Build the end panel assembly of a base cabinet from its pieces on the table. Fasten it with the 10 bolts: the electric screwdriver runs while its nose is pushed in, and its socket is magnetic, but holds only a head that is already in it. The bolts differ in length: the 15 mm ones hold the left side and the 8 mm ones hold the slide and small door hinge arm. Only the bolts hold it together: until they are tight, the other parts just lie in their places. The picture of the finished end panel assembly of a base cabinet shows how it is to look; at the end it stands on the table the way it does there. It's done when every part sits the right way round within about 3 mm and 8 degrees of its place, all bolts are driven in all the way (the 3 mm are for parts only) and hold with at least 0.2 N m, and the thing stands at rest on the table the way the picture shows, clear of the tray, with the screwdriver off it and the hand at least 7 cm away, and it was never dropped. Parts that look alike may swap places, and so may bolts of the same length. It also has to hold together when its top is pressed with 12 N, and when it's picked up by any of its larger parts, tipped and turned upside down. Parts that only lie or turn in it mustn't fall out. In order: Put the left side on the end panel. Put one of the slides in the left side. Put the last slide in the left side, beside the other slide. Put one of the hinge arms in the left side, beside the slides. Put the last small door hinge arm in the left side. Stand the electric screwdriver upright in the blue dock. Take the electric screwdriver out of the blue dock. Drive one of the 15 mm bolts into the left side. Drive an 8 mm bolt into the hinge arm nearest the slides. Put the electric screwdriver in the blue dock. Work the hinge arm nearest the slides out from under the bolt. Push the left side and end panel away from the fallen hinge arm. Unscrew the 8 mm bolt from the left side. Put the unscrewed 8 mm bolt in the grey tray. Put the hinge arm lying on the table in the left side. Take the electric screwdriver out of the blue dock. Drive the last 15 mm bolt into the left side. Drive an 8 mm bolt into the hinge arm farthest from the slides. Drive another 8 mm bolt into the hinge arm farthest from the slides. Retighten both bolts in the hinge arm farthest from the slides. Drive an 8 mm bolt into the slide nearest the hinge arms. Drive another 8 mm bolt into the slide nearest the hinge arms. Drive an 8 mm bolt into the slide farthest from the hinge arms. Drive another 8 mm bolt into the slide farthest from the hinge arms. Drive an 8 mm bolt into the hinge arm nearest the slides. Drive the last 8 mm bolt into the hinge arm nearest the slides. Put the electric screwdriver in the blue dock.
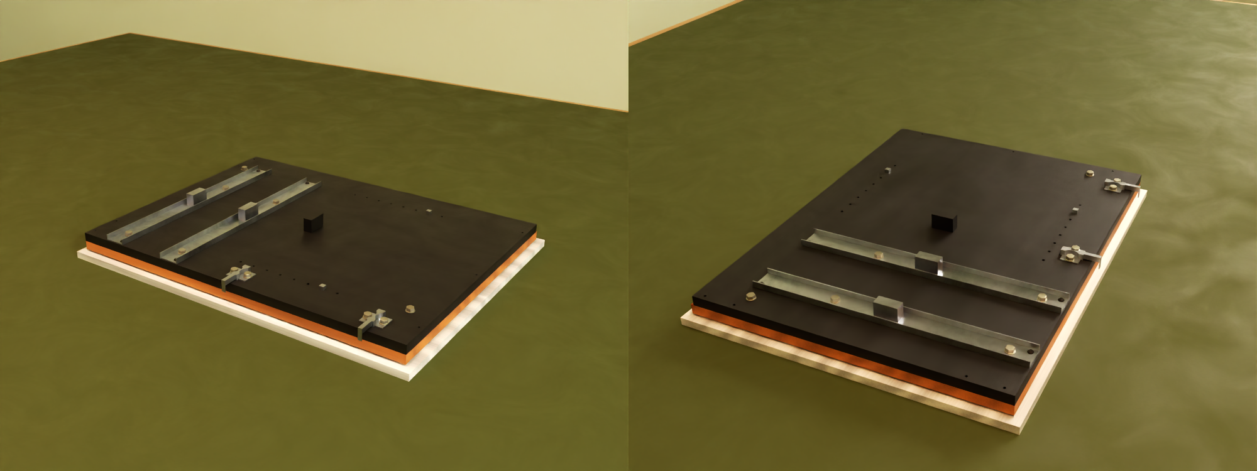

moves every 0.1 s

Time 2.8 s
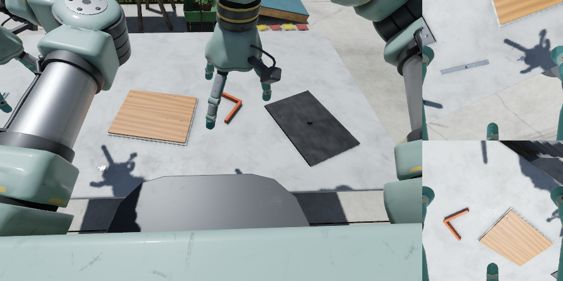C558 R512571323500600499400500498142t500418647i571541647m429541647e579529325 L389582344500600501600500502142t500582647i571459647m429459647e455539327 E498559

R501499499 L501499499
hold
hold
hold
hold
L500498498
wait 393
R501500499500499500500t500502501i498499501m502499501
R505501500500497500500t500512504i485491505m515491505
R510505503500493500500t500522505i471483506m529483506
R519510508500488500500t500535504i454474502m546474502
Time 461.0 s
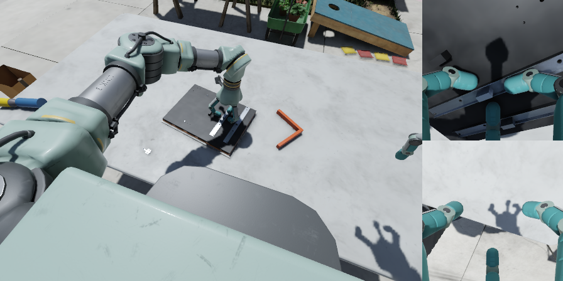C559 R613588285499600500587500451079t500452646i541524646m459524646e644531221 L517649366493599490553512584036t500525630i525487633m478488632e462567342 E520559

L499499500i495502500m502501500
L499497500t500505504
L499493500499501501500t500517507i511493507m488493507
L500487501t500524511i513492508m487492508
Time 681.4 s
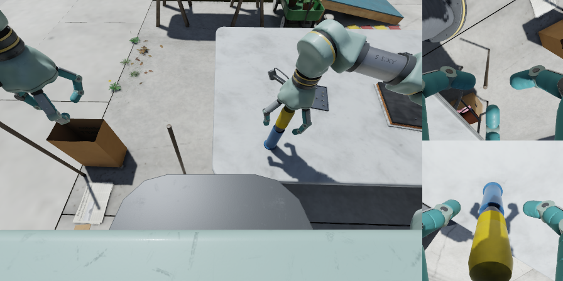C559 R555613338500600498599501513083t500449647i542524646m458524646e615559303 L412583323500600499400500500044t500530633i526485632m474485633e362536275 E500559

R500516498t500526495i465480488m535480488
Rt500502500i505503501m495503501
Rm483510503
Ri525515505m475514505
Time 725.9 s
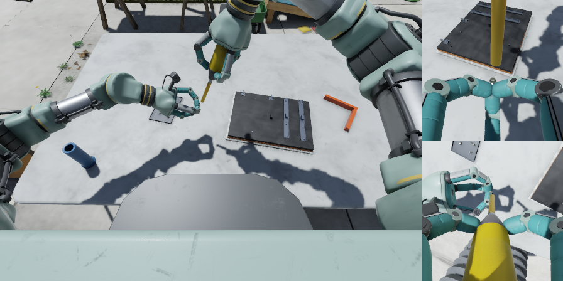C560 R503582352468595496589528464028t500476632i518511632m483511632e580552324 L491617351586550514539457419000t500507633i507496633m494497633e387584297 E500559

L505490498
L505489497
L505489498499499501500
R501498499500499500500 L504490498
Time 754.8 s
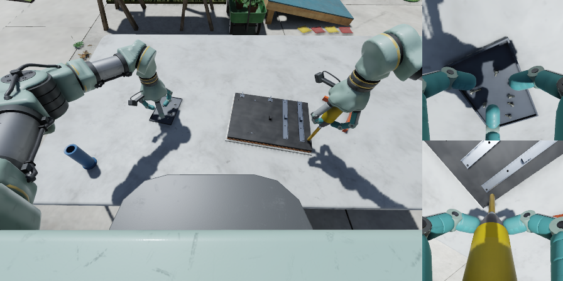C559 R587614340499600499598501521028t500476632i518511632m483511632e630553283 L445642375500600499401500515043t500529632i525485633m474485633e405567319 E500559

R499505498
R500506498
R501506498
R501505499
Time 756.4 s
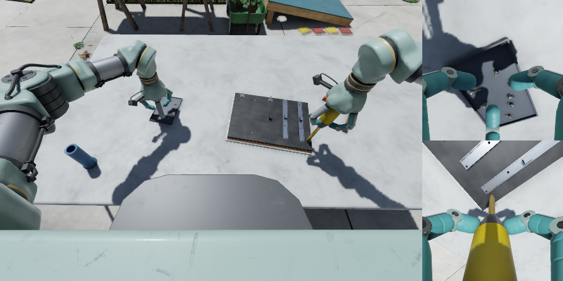C558 R587616340499600500598501521028t500476631i518511632m483511632e630554284 L445642375500600499401500515043t500529632i525485633m474485633e405567319 E500559

hold
hold
hold
R500504498
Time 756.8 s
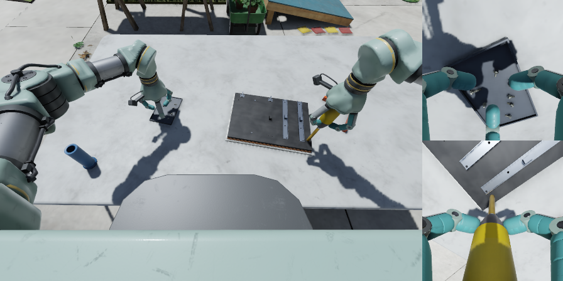C558 R587617340499600500598501521028t500476631i518511632m483511632e630554284 L445642375500600499401500515043t500529632i525485633m474485633e405567319 E500559

hold
hold
hold
hold
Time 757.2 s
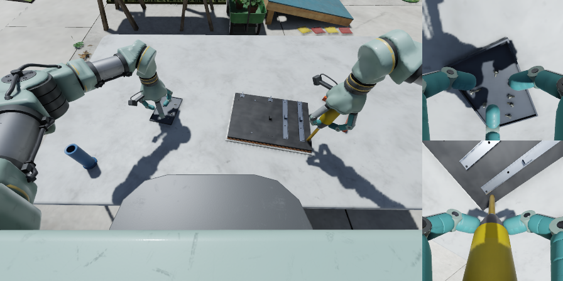C558 R587617340499600500598501521028t500476631i518511632m483511632e630554284 L445642375500600499401500515043t500529632i525485633m474485633e406567319 E500559

R500504498
hold
hold
hold
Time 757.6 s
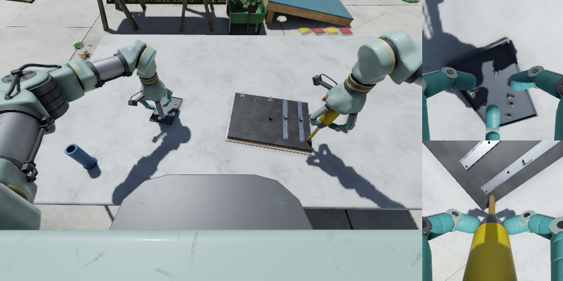C558 R587617340499600500598501521028t500476631i518511632m483511632e630554284 L445642375500600499401500515043t500529632i525485633m474485633e406567319 E500559

hold
R500504499
Rm524486480
hold
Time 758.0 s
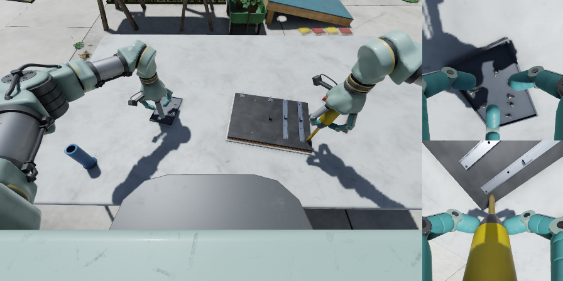C558 R587617340499600500598501521028t500476631i518511632m483511632e630554284 L445642375500600499401500515043t500529632i525485633m474485633e406567319 E500559

R500504498
Ri474482475
hold
hold
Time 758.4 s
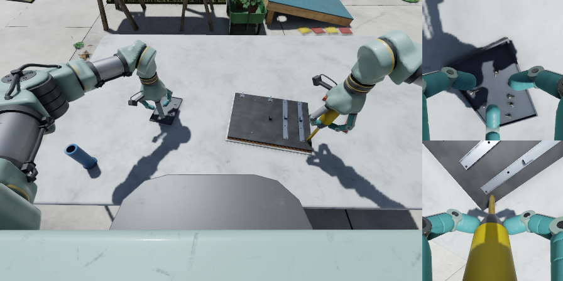C558 R587617340499600500598501521028t500476631i518511632m483511632e630554284 L445642375500600499401500515043t500529632i525485633m474485633e406567319 E500559

Ri474483476
R500504498
hold
hold
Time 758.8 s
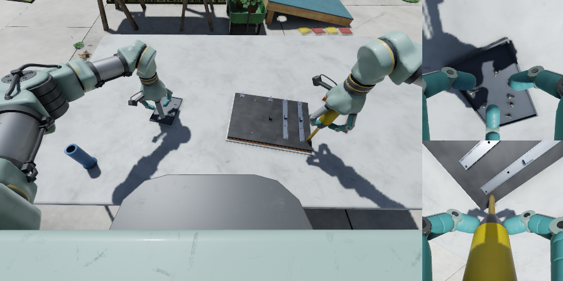C558 R587617340499600500598501521028t500476631i518511632m483511632e630554284 L445642375500600499401500515043t500529632i525485633m474485633e406567319 E500559

hold
hold
R500504498
hold
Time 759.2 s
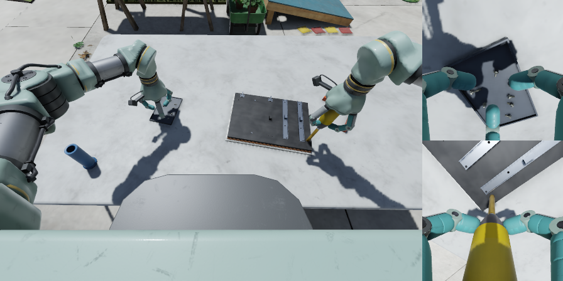C558 R587617340499600500598501521028t500476631i518511632m483511632e630554284 L445642375500600499401500515043t500529632i525485633m474485633e406567319 E500559

hold
hold
hold
hold
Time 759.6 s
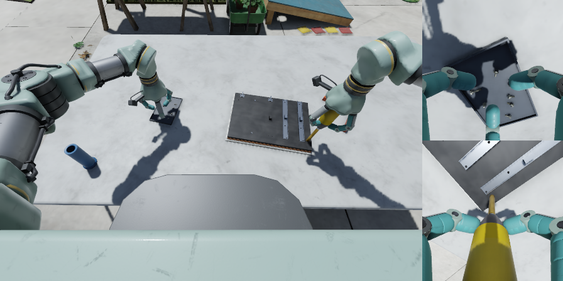C558 R587618340499600500598501521028t500476631i518511632m483511632e630554284 L445642375500600499401500515043t500529632i525485633m474485633e406567319 E500559

hold
hold
Ri474484477
R500504499
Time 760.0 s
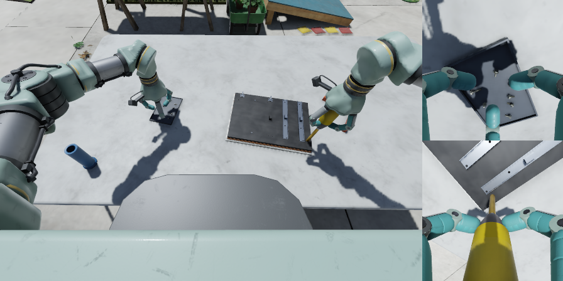C558 R587618340499600499598501522028t500476631i521508632m486514632e630554284 L445642375500600499401500515043t500529632i525485633m474485633e406567319 E500559

Ri471487477m520482481
hold
Ri472486477
R500495499
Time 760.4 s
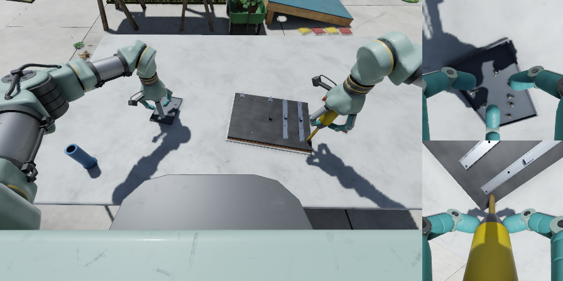C558 R587618340499600499598501521028t500476631i519510632m485512632e630554284 L445642375500600499401500515043t500529632i525485633m474485633e406567319 E500559

R500478499
R500467499i472485476
R500468499i471485475
R499474498t501520486i471484473
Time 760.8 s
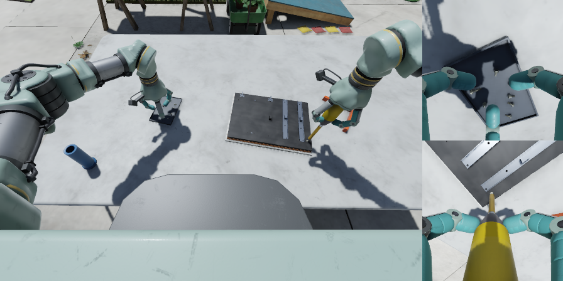C559 R587611340499600499598501521028t500476632i519511632m484511632e630551283 L445642375500600499401500516043t500529632i525485633m474485633e405567319 E500559

Rt501520486
Rt501520486
Rt501520486i472484474
Rt501520486
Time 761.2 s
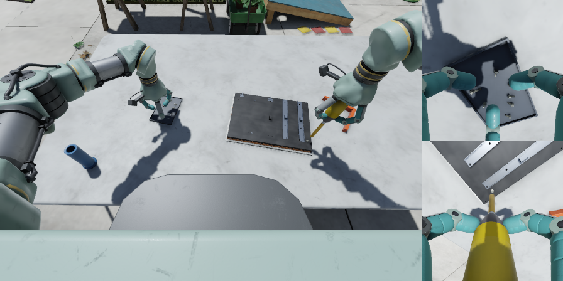C559 R587608340499600499598501521028t500476632i519511632m484511632e630550284 L445642375500600499401500515043t500529632i525485633m474485633e405567319 E500559

Rt501520486
Rt501520486i471484474
Rt501520486
Rt501520486m522484480
Rt501520486
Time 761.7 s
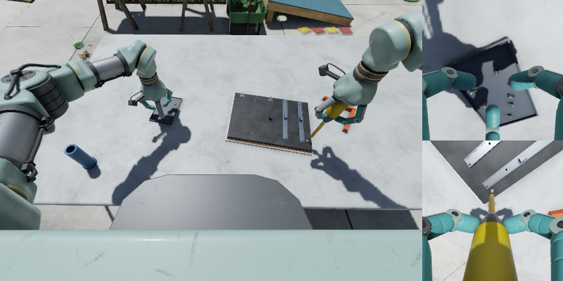C559 R587608340499600499598501521028t500476632i518511632m483511632e630550284 L445642375500600499401500515043t500529632i525485633m474485633e405567319 E500559

Rt501520486
Rt501520486
Rt501520486
Rt501520486m523485480
Rt501520486
Rt501520486
Rt501520486
Rt501520486
Rt501520486
Rt501520486
Rt501520486
Rt501520486
Rt501520486
Rt501520486
Rt501520486
Rt501520486
Rt501520486
Rt501520486
Rt501520486
Rt501520486
Rt501520486
Rt501520486
Rt501520486
Rt501520486
Rt501520486
Rt501520486
Rt501520486
Rt501520486
Rt501520486
Rt501520486
Rt501520486
Rt501520486
Rt501520486
Rt501520486
Rt501520486
Rt501520486
Rt501520486
Rt501520486
Rt501520486
Rt501520486
Rt501520486
Rt501520486
Rt501520486
Rt501520486
Rt501520486
Rt501520486
Rt501520486
Rt501520486
Rt501520486
Rt501520486
Rt501520486m522485480
Rt501520486
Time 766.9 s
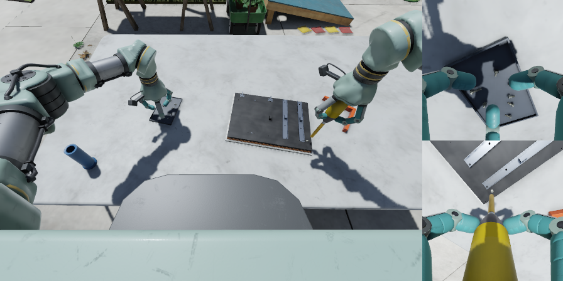C559 R587608340499600499598501521028t500476632i518511632m483511632e630550284 L445642375500600499401500515043t500529632i525485633m474485633e405567319 E500559

Rt501520486
Rt501520486
Rt501520486i472483473
Rt501520486
Rt501520486
Rt501520486i473483474
Rt501520486
Rt501520486
Rt501520486
Rt501520486m523486480
Rt501520486
Rt501520486
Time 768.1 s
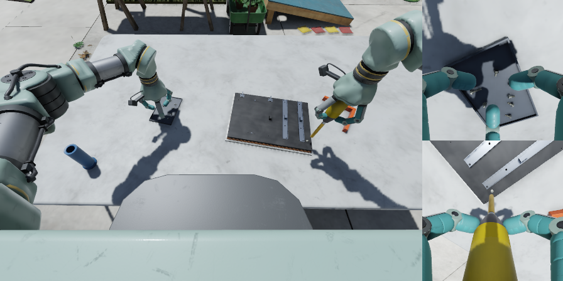C559 R587608340499600499598501521028t500476632i518511632m483511632e630550284 L445642375500600499401500515043t500529632i525485633m474485633e405567319 E500559

Rt501520486
Rt501520486
Rt501520486
Rt501520486
Rt501520486
Rt501520486
Rt501520486
Rt501520486 Lt500496500i497502500m503502500
Rt501520486 L499499499t500495500i496503500m505502500
Rt501520486 L499500499500501500500t500494500i495503500m507504500
Rt501520486 L498502499500503500500i495503500m505503500
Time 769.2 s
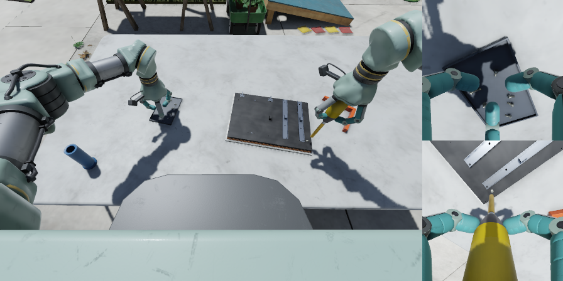C559 R587608340499600499598501521028t500476632i518511632m483511632e630550284 L445642375500600499401500516034t500525632i522487633m478487633e405567319 E500559

Rt501520486 L498505499500505500500t500494501i493504500m507504500
Rt501520486 L498506499500506500500t500491501i491505500m504503500
Rt501520486 L498507499500507500500t500491500i495503500m505503500
Rt501520486 L498506499500506500500t500497500i495503500m505503500
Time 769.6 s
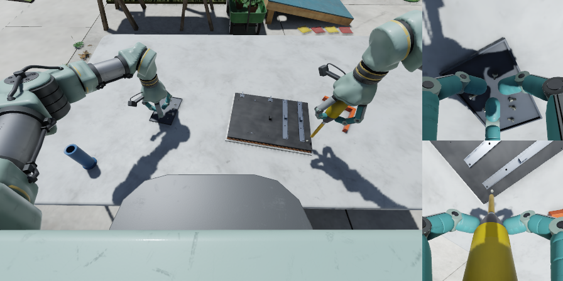C559 R587608340499600499598501521028t500476632i518511632m483511632e630550284 L445644375500600499402500522016t500515633i514492633m485491633e406568319 E500559

Rt501520486 L498506499500506500500t500497500
Rt501520486 L499506499t500500499i497502498m503501498
Rt501520486 L499507499501503500500t500493495i490506492m509505493
Rt501520486 L499506499t500488491i483510486m515509487
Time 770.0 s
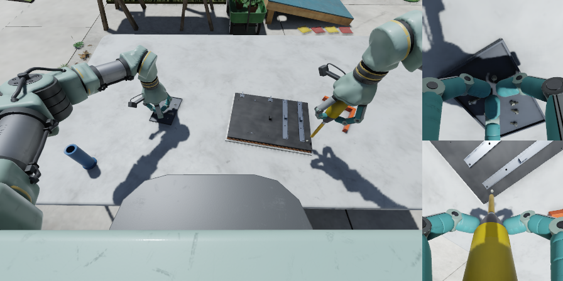C559 R587608340499600499598501521028t500476632i518511632m483511632e630550284 L445647375499600499403500526004t500511630i508496629m491495629e406569319 E500559

Rt501520486 L499504499m514508489
Rt501520486 L499502499t500503504i505497505m496498505
Rt501520486
Rt501520486 Lm496497504
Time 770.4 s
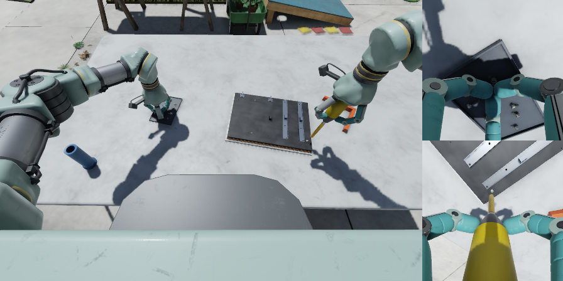C559 R587608340499600499598501521028t500476632i518511632m483511632e630550284 L445648375499600500404500527005t500511632i509495631m490495632e406570319 E500559

Rt501520486 Lt500502501
Rt501520486
Rt501520486
Rt501520486
Rt501520486
Rt501520486
Rt501520486 L500500499
Rt501520486 L500501499
Rt501520486 L500502499
